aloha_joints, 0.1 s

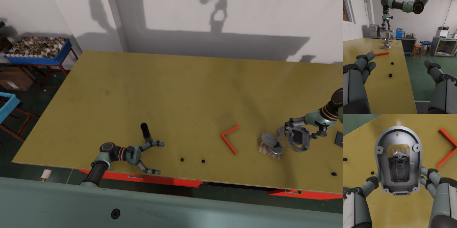R joints 17 45 77 44 -100 -79, 470 -533 206, -2 2 -100, 33 94 1, 79, tips 0 -48 146, 12 48 146, -12 48 146. L joints -8 10 70 99 -93 -27, 322 80 138, 0 -100 0, -100 0 0, 108, tips 0 63 146, 12 -62 147, -12 -62 147. Torso joints 836. Base. Camera 122 5 824, 54 5 -84, 10 -100 0
[-0.140, 0.172, 1.229, 1.732, -1.632, -0.477, 0.85, 0.000, 0.063, 0.146, 0.012, -0.062, 0.147, -0.012, -0.062, 0.147, 0.301, 0.791, 1.348, 0.765, -1.738, -1.386, 0.63, 0.000, -0.048, 0.146, 0.012, 0.048, 0.146, -0.012, 0.048, 0.146, 0.836, 0.000, 0.000, 0.000]

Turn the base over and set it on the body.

[-0.141, 0.172, 1.230, 1.732, -1.632, -0.477, 0.86, 0.000, 0.064, 0.145, 0.012, -0.063, 0.147, -0.012, -0.063, 0.147, 0.431, 0.723, 1.197, 0.656, -1.748, -1.468, 0.51, 0.000, -0.024, 0.143, 0.012, 0.030, 0.145, -0.012, 0.030, 0.145, 0.836, 0.000, 0.000, 0.000]
